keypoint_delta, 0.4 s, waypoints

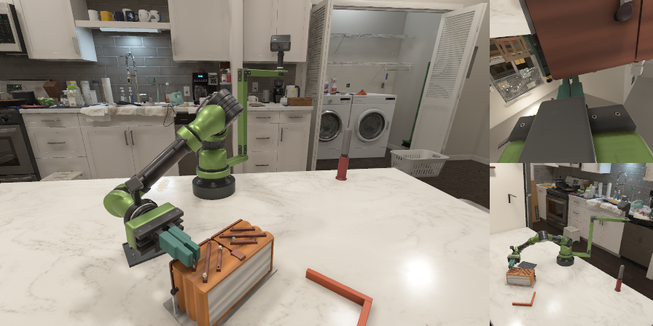R -93 281 332, 79 15 -59, 60 -3 80, 6. Camera 417, 0 33 94, 100 0 0

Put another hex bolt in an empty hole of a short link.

R498500498504500505497500495
